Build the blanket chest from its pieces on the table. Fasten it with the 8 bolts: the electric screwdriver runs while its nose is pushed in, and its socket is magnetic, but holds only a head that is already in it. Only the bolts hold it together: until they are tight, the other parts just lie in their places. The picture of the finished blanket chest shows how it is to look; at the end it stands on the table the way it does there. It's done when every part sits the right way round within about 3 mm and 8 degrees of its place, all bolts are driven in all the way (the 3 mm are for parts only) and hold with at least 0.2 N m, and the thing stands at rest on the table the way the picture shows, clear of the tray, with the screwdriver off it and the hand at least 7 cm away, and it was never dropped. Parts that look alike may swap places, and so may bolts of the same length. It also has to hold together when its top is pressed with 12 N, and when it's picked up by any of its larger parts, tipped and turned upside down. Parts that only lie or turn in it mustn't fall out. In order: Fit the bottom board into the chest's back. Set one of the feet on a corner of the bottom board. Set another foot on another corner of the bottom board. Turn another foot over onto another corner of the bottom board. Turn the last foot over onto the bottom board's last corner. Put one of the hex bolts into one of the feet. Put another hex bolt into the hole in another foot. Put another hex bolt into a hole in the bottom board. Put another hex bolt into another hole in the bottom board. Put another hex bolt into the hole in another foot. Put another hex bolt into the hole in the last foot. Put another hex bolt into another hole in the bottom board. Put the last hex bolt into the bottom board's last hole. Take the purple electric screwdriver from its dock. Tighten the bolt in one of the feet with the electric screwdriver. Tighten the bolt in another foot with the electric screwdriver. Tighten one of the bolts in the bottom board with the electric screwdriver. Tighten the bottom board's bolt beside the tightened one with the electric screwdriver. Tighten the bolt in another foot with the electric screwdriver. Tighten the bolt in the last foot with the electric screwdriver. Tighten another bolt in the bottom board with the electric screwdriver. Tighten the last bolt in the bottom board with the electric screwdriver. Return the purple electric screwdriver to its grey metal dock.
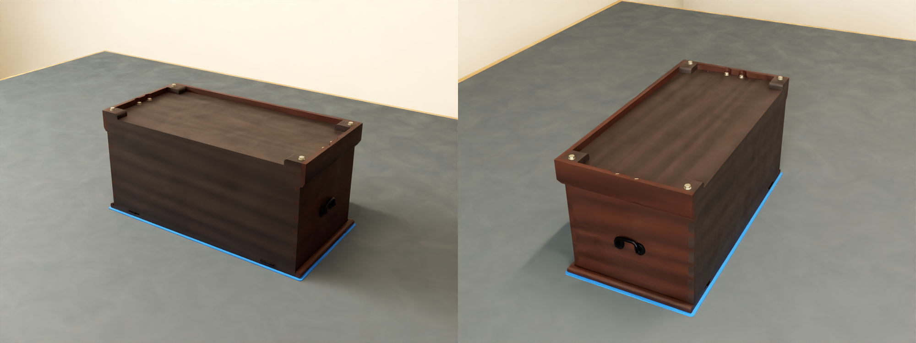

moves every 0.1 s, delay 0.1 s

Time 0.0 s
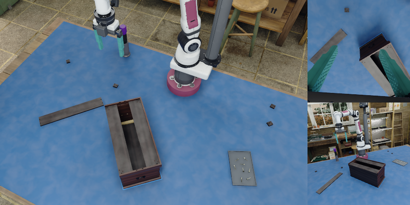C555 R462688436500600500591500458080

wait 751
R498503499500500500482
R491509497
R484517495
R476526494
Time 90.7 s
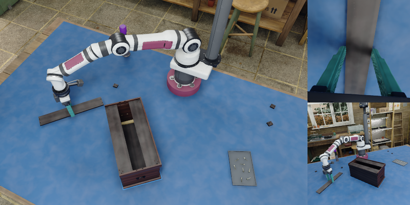C555 R405766420500600500538500408049

R507460496500495499500
R514455491500489499500
R521454487499484499500
R528457482499480499500
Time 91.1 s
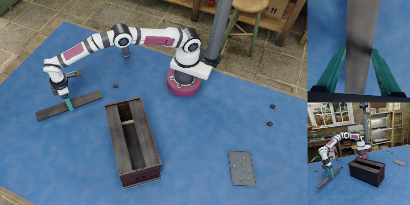C555 R408751418500600500546500411049

R532462479499478498500
R535467477499477498500
R537471476499478498500
R539474474499478498500
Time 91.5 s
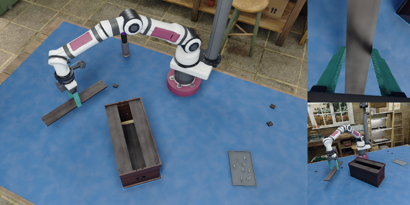C555 R423733409501600498574498433049

R541477473499478498500
R543480472499478499500
R544483471499478498500
R544486470499477498500
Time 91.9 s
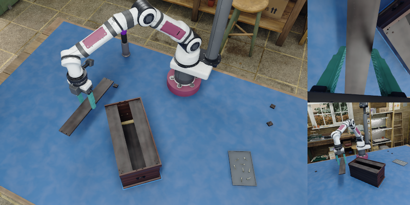C555 R441724397502600497591497460049

R544488470499477498500
R544490470499477498500
R544492469498477498500
R543496470498476499500
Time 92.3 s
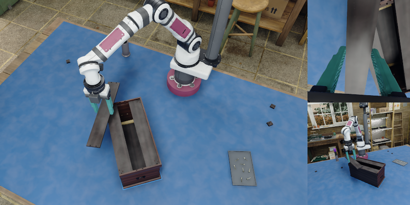C555 R460719385505600497600495492049

R542500472498477499500
R537505476499481498500
R531508481499486498500
R520514487499492499500
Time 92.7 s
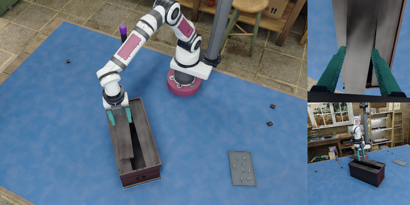C555 R477720374507600498597494523049

R510519493
R504518498
R502513500
R500507500
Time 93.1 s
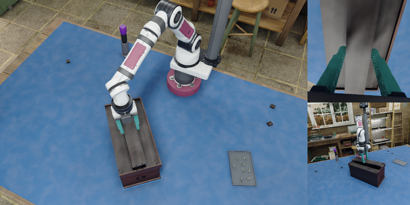C555 R481727371507600497596494527049

hold
hold
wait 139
R500502500
R500503500
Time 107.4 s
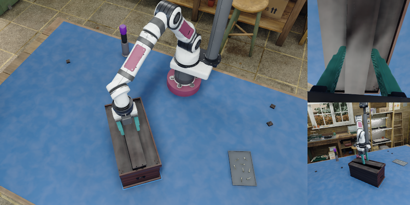C555 R481728371507600497596494527049

R500504500
R500503500
R500502501
hold
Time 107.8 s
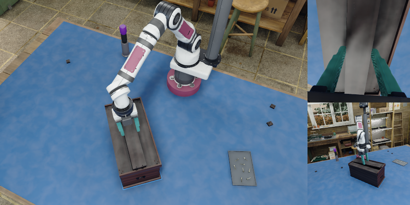C555 R481730371507600497596494527049

R500500501
R500500501
R499501501501500501500
R499503501502500501500
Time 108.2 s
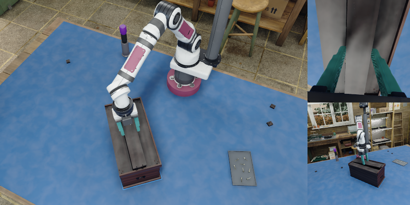C555 R481730372507600497596494527049

R499503501503500501500
R499503502
R499503502502499501500
R500504502503499501500
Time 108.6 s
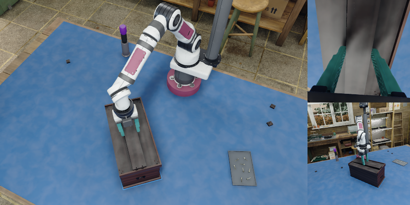C555 R481731372506600500596494527049

R500503501
R500502501
R499503500
R499503500
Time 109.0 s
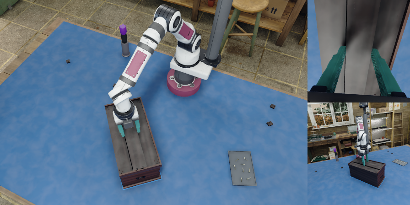C555 R481732372505600502596494527049

R499502500
hold
R498500500
hold
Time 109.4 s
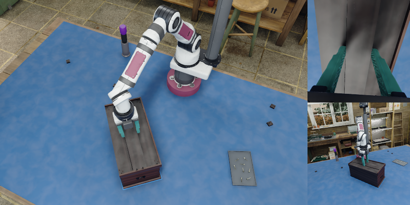C555 R481733372505600502596494527049

R499500500500500502500
R499501500499500504500
R499501500499500504500
R499501499499500503500
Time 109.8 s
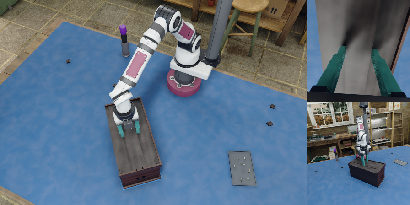C555 R481734372502600501596498527049

R499501499
R500501499500500501500
R500501500500500501500
R500501500
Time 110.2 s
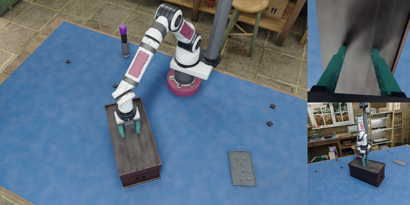C555 R481734372500600501596500527049

hold
hold
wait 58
R500501500500500500515
R500501500500500500507
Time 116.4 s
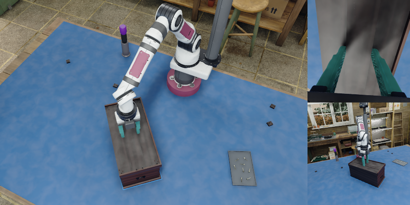C555 R481734372500600501596500527049

hold
hold
hold
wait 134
R500495500
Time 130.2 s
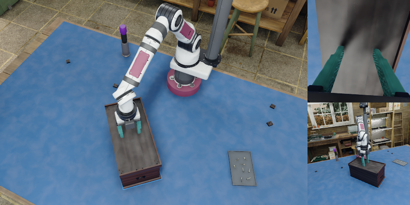C555 R481734372500600501596500527056

R500485501500500500474
R494478508500503501500
R485477520499508502500
R478482531499515504500
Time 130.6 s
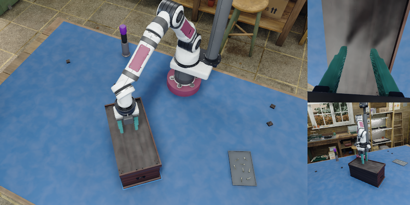C555 R478726376498600499598502522030

R474489537499522505500
R471496540498527507500
R471500541498529508500
R470502542499530508500
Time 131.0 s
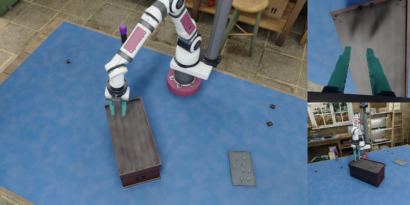C555 R465723392489599498598511485030

R469505542499530507500
R469507543498530507500
R469508545498529508500
R469508544499529508500
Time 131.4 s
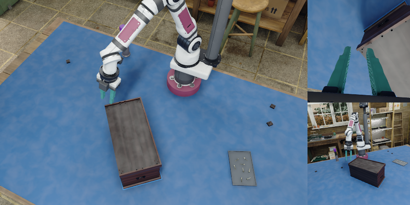C555 R452726410479598501581518444030

R469508543499529508500
R469509543499528508500
R470511543499528508500
R470512543499528508500
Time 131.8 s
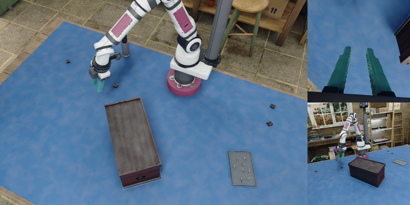C555 R438730429471595509549523416030

R469513542499528508500
R470513542498528508500
R471512543498528508500
R470512543499528508500
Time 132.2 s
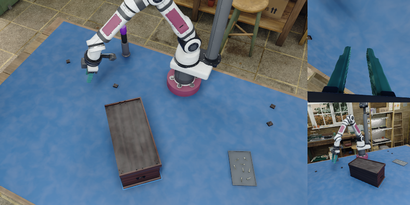C555 R425735447467593519509523403030

R469513542499528508500
R470514542498528508500
R470515542498529508500
R471515542499529508500
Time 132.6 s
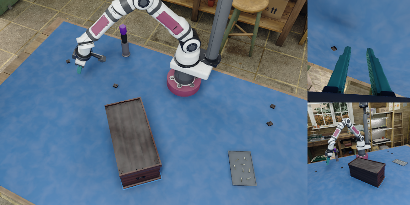C555 R412741465469590530466519408030

R470515541499529509500
R470515540498529509500
R471516540498530509500
R471517540499529508500
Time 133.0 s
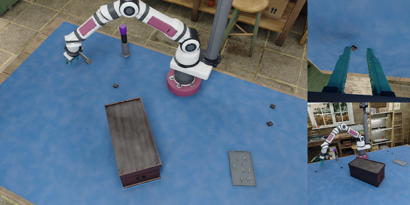C555 R400747483474588540428510431030

R472518539499527508500
R475518535499522507500
R477517530499517506500
R482518523500511504500
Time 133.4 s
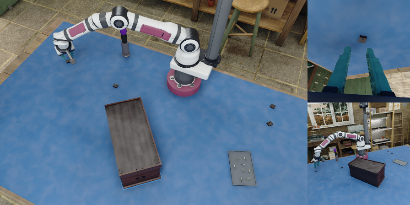C555 R390755498482587545409502459030

R488519516500505503500
R493518510
R496516504
R498510501501500501500
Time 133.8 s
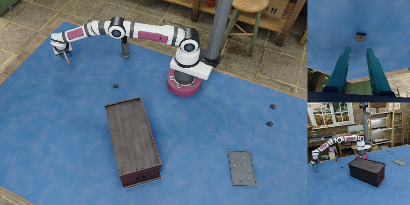C555 R386761502482587546407500463030

R499504500
hold
hold
hold
hold
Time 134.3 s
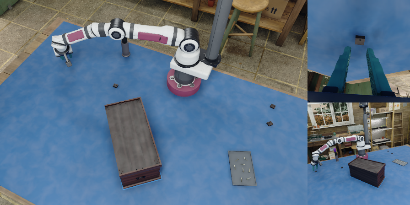C555 R386763502482587546407500463030

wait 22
R500503500
R500507499
R500509499
R500507499
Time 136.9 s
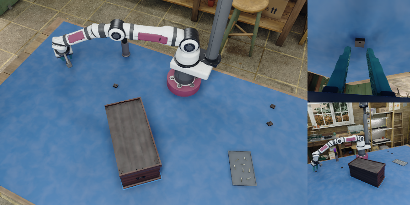C555 R386765502482587546407500464030

R499505500
R499504500
hold
hold
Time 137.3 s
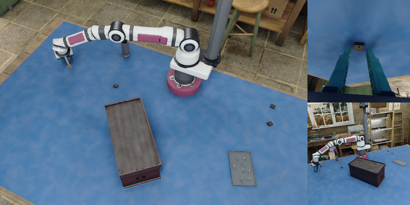C555 R386767502482587546407500463030

R500500500
R500500500500500500470
hold
hold
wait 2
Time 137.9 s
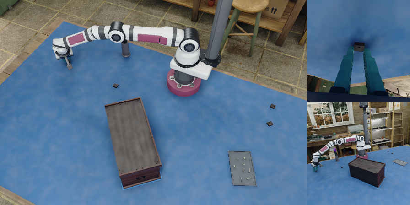C555 R386767502482587546407500463017

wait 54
R500498500
R501491500
R503483497500499499500
R512477488499494496500
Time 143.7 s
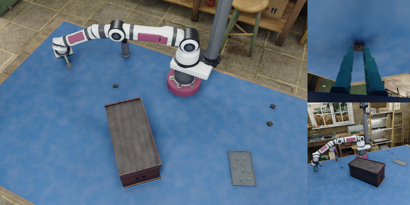C555 R386763502481587546407500463017

R521476480497488492500
R526479476495482489500
R527483476494477486500
R527485475494474486500
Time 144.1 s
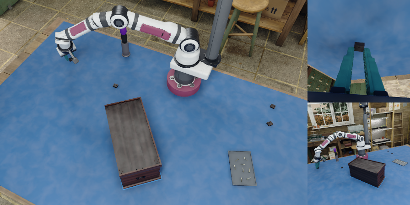C555 R396754492483591537421509440017

R527486475494474486500
R528487475494473487500
R528487475493473488500
R529486475492472489500
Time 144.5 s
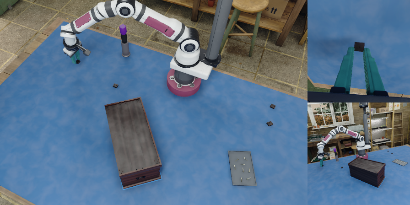C555 R407749481487596523453515413017

R529486474492472490500
R529487472492472491500
R529488471492471492500
R530489471492471493500
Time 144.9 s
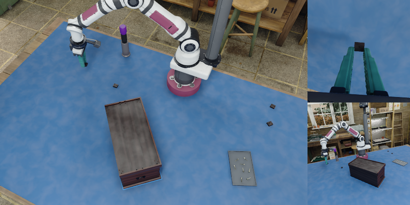C555 R420743469492599508495508400017

R531489471492471494500
R532488471491471495500
R533488470491471496500
R533488469490471497500
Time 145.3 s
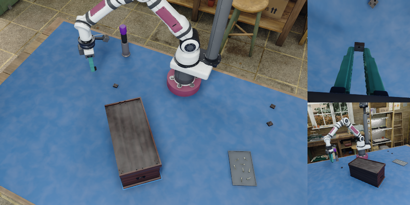C555 R434738457497600494537496407017

R534488469490471498500
R533488469490471499500
R532488469490471500500
R532488468489471501500
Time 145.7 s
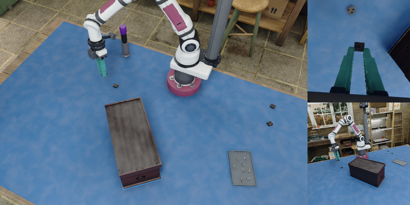C555 R446734445502598483568486428017

R534488467489471502500
R534487467489472503500
R534488466488472504500
R534490467488472506500
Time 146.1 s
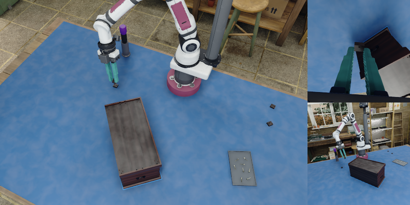C555 R463728429508595469594482470017

R533492469488472507500
R532493470488473507500
R530494471488475507500
R528496473490479507500
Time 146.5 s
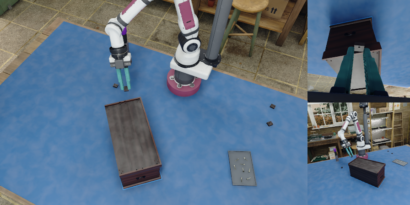C555 R476725418512590459599490506017

R525498475492485506500
R520503480495491503500
R515507486497495501500
R508509492
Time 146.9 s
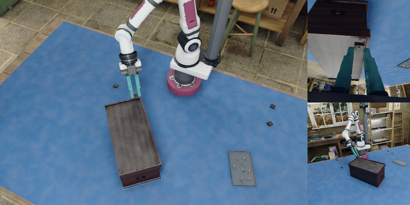C555 R486726408514587453597499526017

R502509497499499500500
R500506500
hold
hold
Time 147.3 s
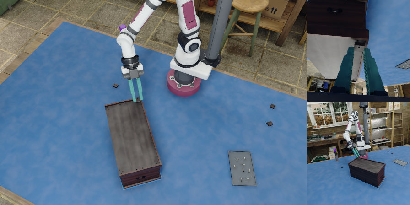C555 R487728408514587452596499527017

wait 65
R500502500
R500503500
R500504500
R500504500
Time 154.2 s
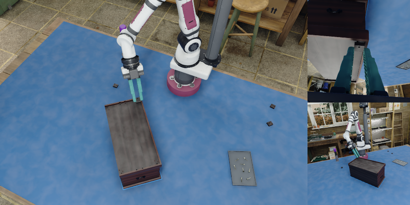C555 R487729408514587452596499527017

hold
R500501501
R501501501
R501500502
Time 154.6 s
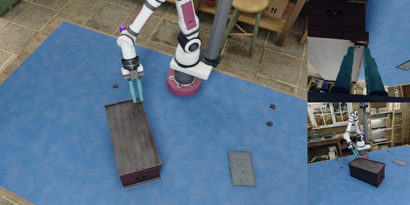C555 R487730408514587452596499527017

hold
R500500501
hold
R500501501
R500502500
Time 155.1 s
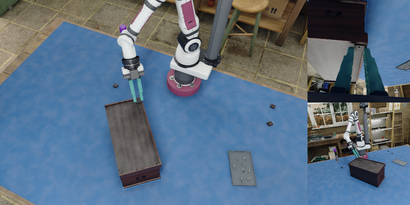C555 R487730408514586452596499527017

hold
hold
hold
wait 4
R500501500500500500514
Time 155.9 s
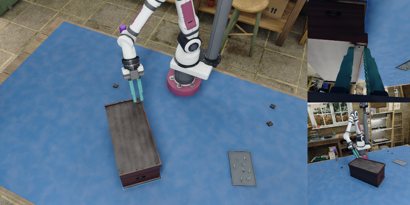C555 R487731408514587452596499527017

R500501500500500500507
hold
hold
hold
